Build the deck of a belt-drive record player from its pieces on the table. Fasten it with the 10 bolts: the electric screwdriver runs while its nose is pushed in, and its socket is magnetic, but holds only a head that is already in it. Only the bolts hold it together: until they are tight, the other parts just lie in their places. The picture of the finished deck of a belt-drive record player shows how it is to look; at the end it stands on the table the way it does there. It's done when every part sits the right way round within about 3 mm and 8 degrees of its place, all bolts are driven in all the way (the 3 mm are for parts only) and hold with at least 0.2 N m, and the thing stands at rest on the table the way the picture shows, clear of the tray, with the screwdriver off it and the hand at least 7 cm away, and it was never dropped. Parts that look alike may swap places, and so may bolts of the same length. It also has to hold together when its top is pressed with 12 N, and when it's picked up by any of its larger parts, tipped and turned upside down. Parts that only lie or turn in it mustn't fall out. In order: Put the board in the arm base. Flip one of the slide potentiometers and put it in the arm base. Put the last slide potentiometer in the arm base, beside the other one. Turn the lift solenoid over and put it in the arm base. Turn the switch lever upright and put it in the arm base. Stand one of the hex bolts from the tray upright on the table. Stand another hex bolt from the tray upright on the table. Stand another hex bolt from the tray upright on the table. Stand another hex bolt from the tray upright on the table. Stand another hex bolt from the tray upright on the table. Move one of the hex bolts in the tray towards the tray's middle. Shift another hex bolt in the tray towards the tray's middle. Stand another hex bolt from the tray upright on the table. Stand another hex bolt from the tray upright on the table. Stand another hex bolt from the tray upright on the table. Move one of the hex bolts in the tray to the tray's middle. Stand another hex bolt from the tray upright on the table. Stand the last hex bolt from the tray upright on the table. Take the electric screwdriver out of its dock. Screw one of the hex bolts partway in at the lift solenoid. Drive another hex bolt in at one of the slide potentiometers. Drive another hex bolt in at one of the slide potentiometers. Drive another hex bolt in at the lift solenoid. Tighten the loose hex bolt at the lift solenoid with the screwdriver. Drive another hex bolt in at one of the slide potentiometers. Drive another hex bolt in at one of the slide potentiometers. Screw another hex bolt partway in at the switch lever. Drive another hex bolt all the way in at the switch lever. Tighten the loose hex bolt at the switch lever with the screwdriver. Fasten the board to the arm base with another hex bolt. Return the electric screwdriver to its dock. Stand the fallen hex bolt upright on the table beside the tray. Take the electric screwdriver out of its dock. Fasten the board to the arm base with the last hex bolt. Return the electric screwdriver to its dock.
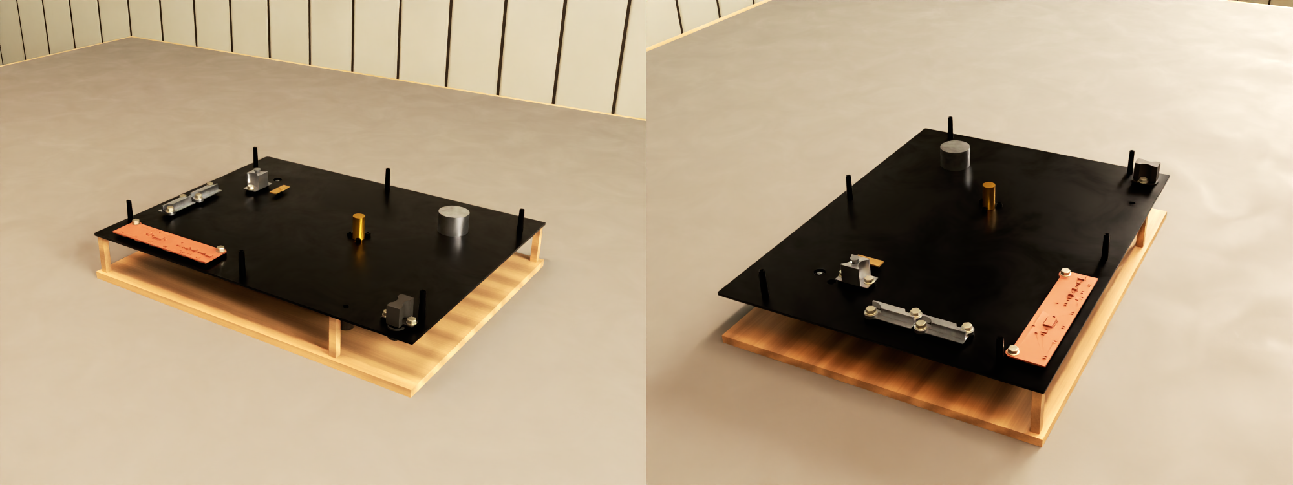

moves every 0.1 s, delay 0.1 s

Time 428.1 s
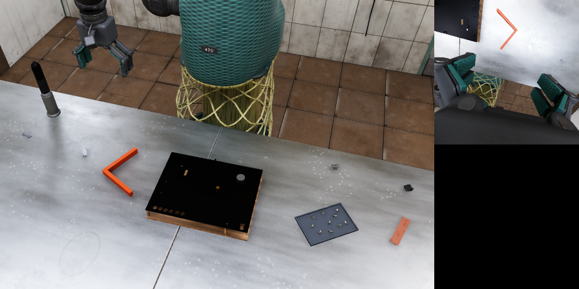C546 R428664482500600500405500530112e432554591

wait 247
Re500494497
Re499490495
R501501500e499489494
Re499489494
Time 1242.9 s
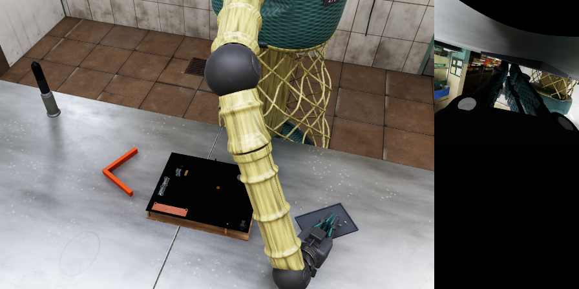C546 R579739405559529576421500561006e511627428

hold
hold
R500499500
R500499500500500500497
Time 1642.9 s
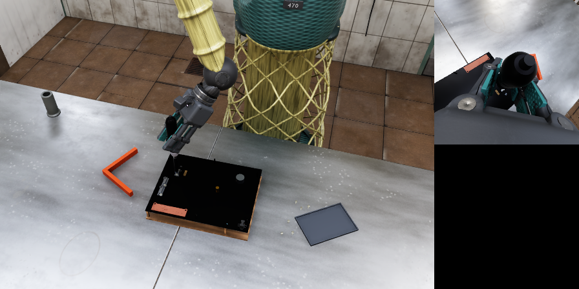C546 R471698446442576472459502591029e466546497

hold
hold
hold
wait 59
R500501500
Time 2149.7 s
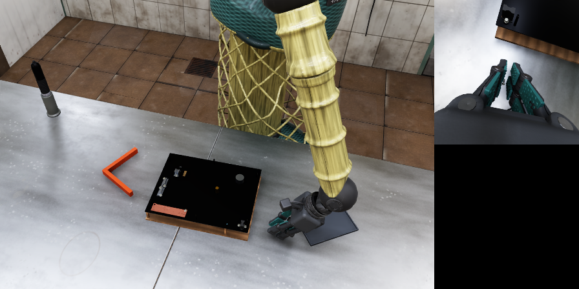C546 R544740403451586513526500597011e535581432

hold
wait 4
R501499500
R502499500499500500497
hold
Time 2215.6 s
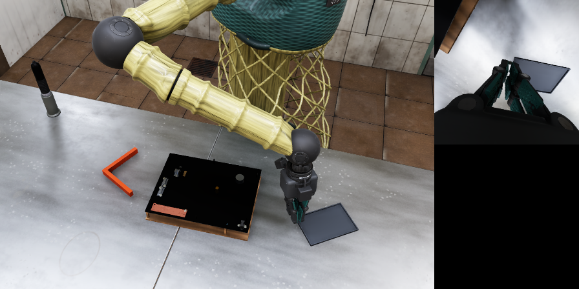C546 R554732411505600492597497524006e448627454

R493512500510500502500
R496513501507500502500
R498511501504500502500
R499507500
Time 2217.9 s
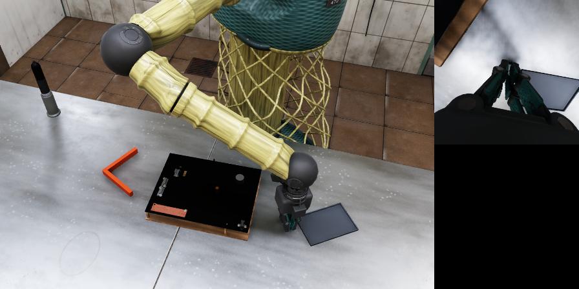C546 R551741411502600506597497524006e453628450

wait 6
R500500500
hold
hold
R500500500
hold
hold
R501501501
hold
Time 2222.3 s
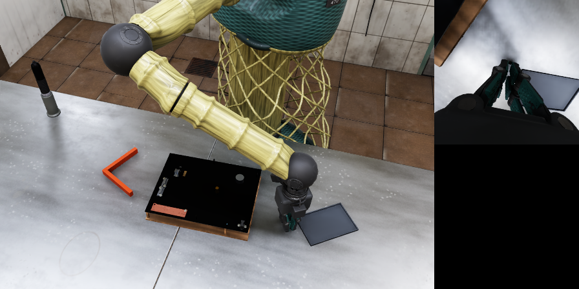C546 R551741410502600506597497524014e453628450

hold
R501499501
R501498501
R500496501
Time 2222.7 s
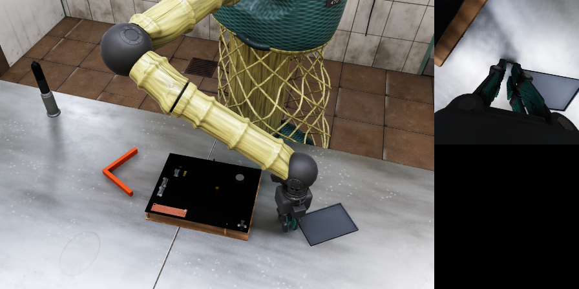C546 R551741411502600506597497524013e453628450

R500494500
R501493500
R501490500
R502488500500500500521
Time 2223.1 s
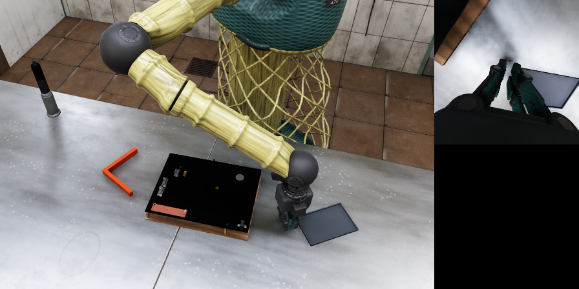C546 R551739411502600506597497524013e452628451

R506487500502500501500
R511487499505500502540
R520487498508500503539
R527487497511500504540
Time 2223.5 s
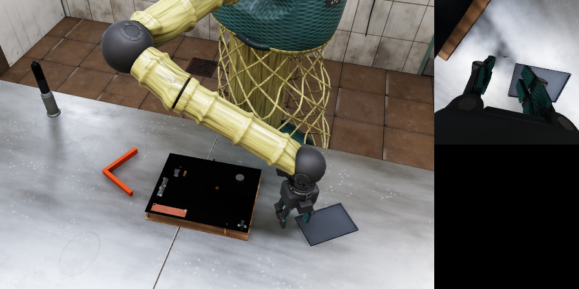C546 R555733410500599511597497524069e454626450

R531487496512500504533
R530489496511500504500
R524493498509500504500
R517497499507500503500
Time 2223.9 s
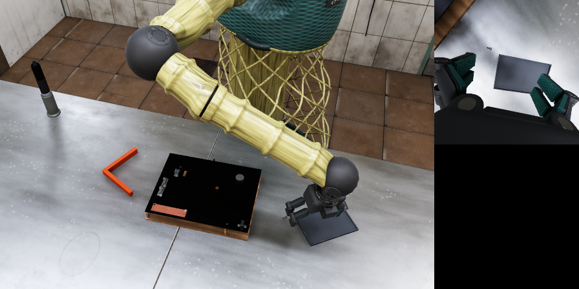C546 R567729408495596527597499523112e469624440

R512501499505500502500
R508503500503500501500
hold
hold
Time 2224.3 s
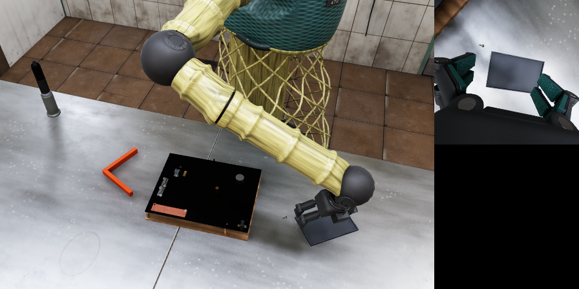C546 R571729408492594533597500523112e477624436

hold
hold
hold
hold
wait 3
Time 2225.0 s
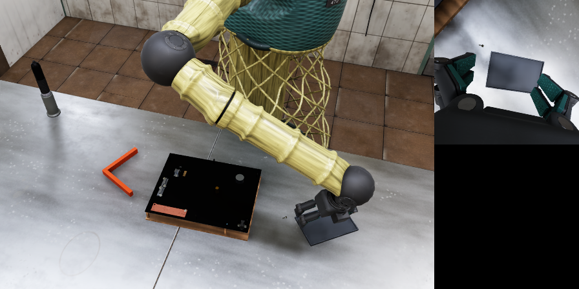C546 R571729408492594533597500523112e477624436

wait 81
R501499500500500500485
R496499504499500500500
R488498509496500499460
R477500517491500498471e463501518
R467504525488500497460
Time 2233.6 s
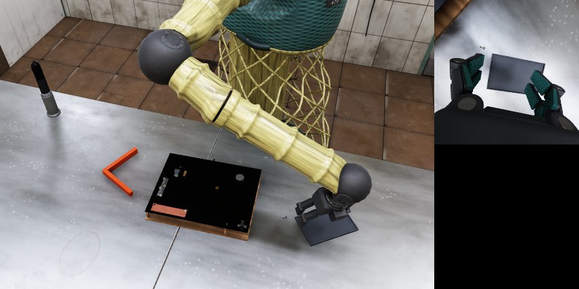C546 R569729410493595531597500523080e474624438

R462509529486500496500
R463511528486500496500
R469511524488500497500e457509532
R476510519491500498500
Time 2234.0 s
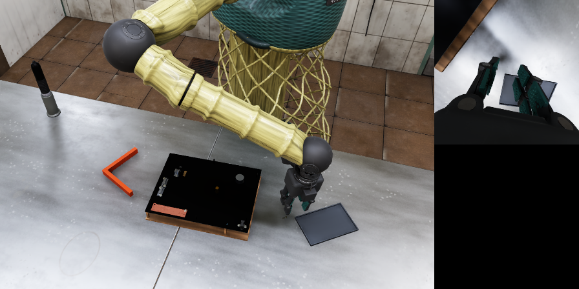C546 R554732421498599511597500523040e453625451

R484509514494500498500
R489508509496500499500
R494507505498500500500
R498503502
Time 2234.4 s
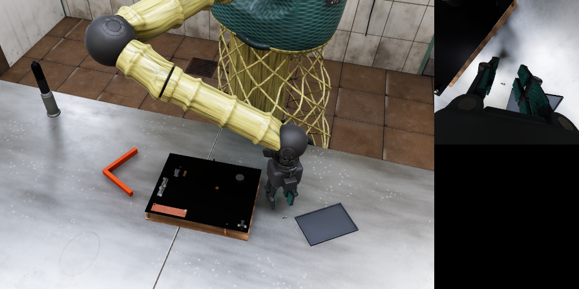C546 R546737427500600501597499524040e442628459

hold
R500500501
hold
hold
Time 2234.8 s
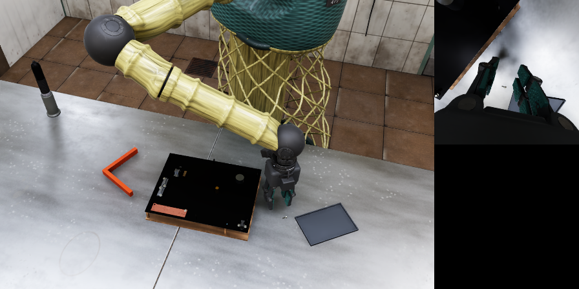C546 R545737427500600500597500524040e442628460

hold
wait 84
R500499500500498500503
R500497499501495501500
R501495498503491501495
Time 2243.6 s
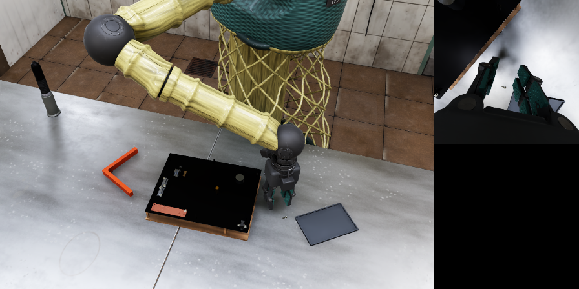C546 R545737427500600501597500526044e442628460

R502495497504487501500
R503495497505484502489
R503496496505483503500
R503497496505482503496
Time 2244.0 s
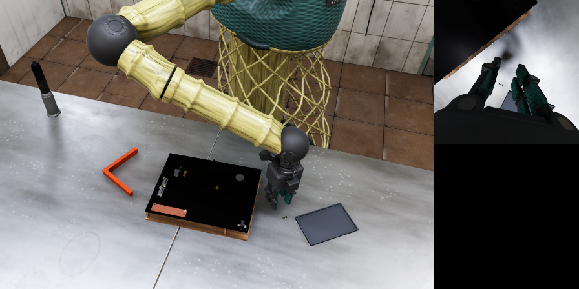C546 R546735426497600507590500545032e444627458

R503498497505482503500
R503498497504482504496
R503498497504482504500
R502498496504482504497
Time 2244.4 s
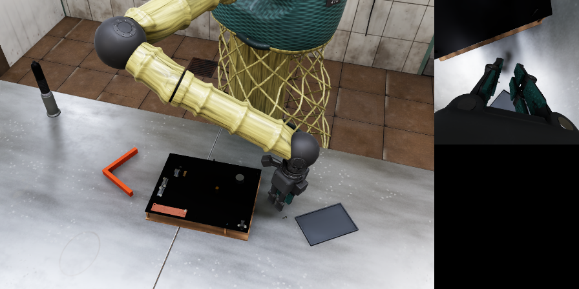C546 R547735424490599511574500567025e449626453

R502498496504482505500
R502499496503482505496
R503499496503482505500e515500489
R503498496503483505496
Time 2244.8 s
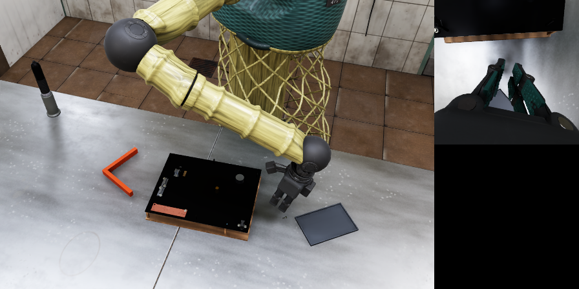C546 R547734422480597513554500584018e456624448

R502499496502483506500
R502499496502482506497
R502498496502482506500
R501499496501482506500
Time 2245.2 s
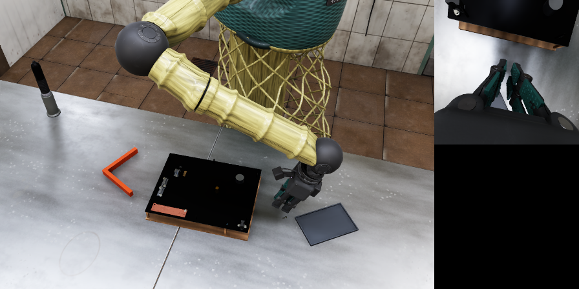C546 R548734421469595510530500595012e463623444

R502499496501482506500
R503499496500482506500
R502500496500482506500
R502500496500483506503
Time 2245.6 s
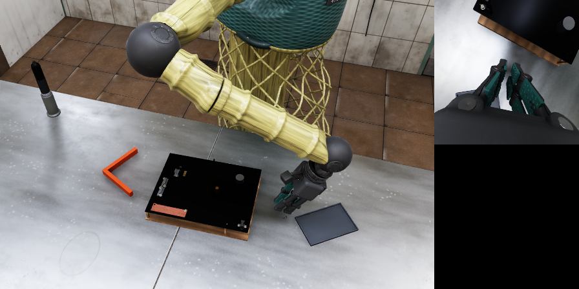C546 R549734418459591501503500600012e469622440

R502500495499483505503
R502501496499485505503
R502501498499488504497
R502501499499491503500
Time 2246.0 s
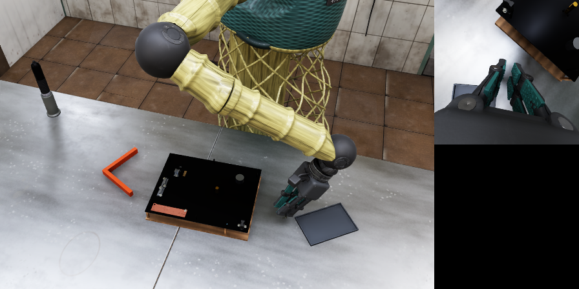C546 R550734416454588490480500598015e475620437

R501502499500494502500
R501502499500496501500e502503499
hold
hold
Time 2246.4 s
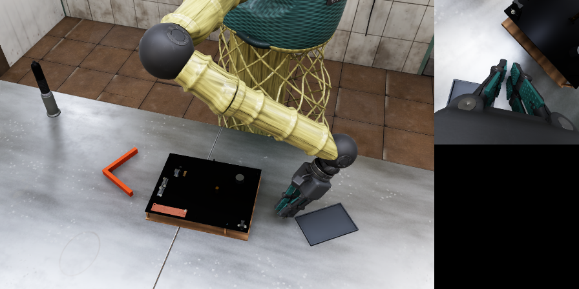C546 R550735416452587486472500596011e477620436

hold
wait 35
R500500501
R499502500
R497504500
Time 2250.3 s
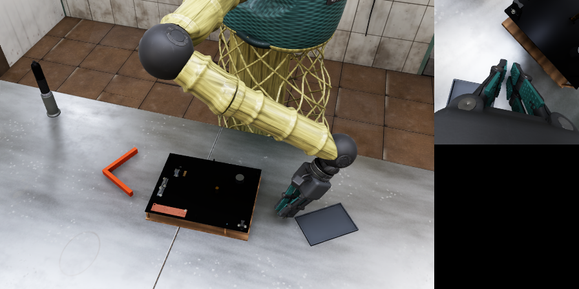C546 R550735416453587486472500596011e477620436

R497504500
R497504500
R497504499
R497504500500500501500
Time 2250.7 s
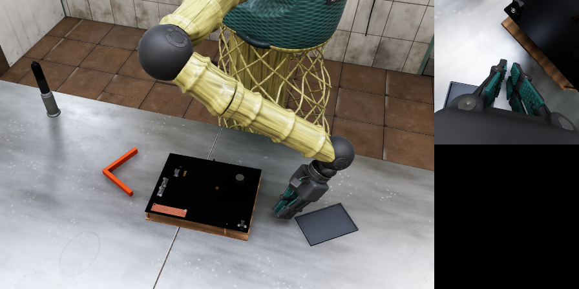C546 R548737416452587486472500596012e476621436

R499504500
R500504500
R500503500
R500502500
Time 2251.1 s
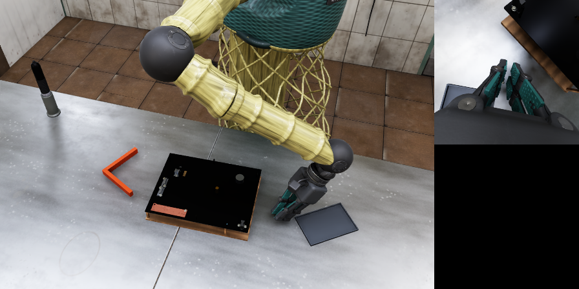C546 R548739415452586486472500596012e477622436

R501502500
R501502500
R501502501
R500499500
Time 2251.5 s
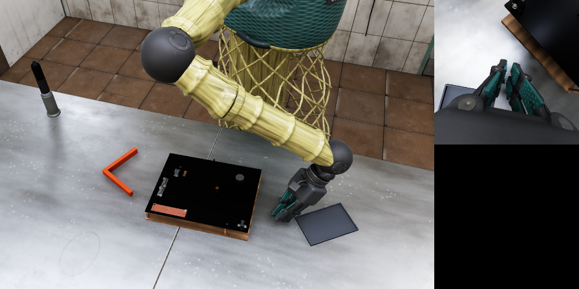C546 R548740415452586486472500596011e477622436

hold
R501500500
R501500501
hold
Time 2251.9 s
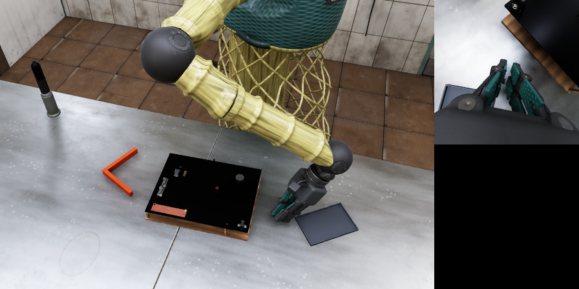C546 R548740415452586486472500596012e477622436

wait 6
R501499501499499500497
hold
R500499501500500500500
R500500501500500500497
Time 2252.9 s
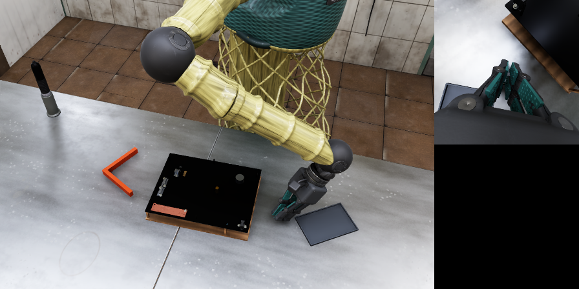C546 R548740415452586485471501596007e477622436

R500500500500500500500
hold
hold
hold
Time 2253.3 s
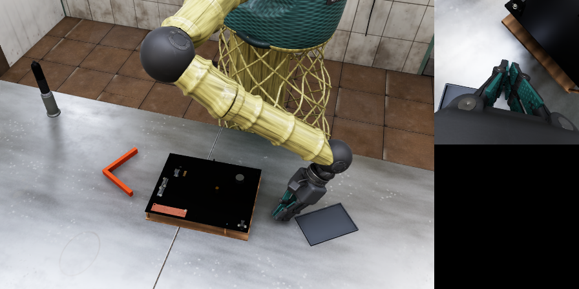C546 R548740415452586485471500596006e477622436

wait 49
R501499501
R501497500
R500495500
R500493500
R500492501
R501491500
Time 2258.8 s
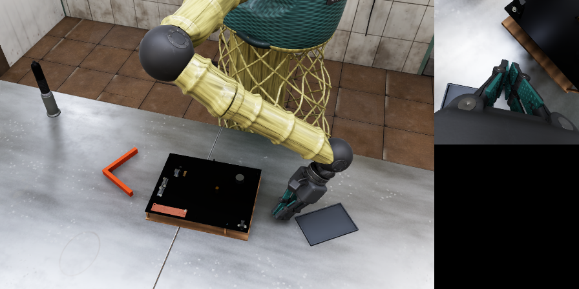C546 R548738415452587485471500596006e476621436

R501491500
R504492499500496500500
R507493498500492500500
R511495497500488500500
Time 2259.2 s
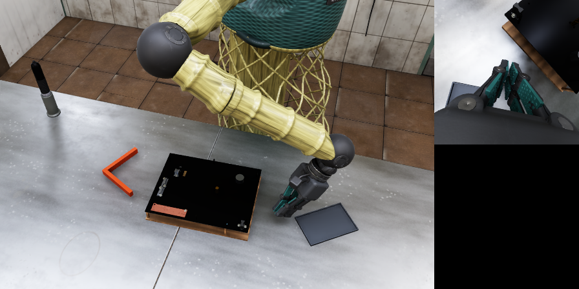C546 R549735415453587484469500595006e476620437

R515496496500485500500
R517496496500483500500
R518496496500482500500e506498497
R517497495500482500500
